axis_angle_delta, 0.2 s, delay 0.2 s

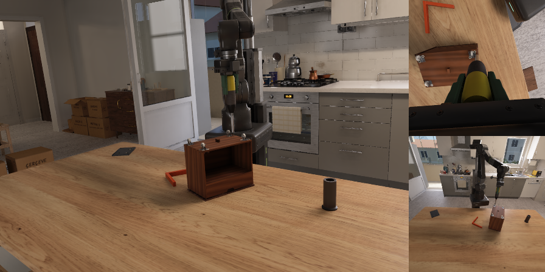R 372 110 360, -1 0 -100, -85 52 0, 38. Base. Camera 1608 633 503, -86 -45 -23, -45 89 -7

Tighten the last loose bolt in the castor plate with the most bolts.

position: -0.1 0.0 -0.2; rotation: -0.34 -0.85 0.40 0.1; gripper: 2.8
base: 0.0 0.0 0.0
